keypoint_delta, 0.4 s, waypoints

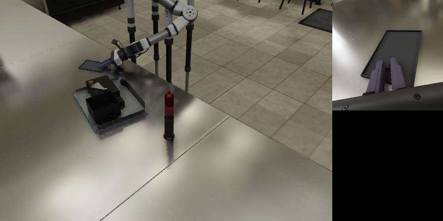R -368 838 1403, -90 42 -11, -13 0 99, 12. Base. Camera 856, 0 64 77, 100 0 0

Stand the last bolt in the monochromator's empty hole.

R500500500498500512501500488 B500500500
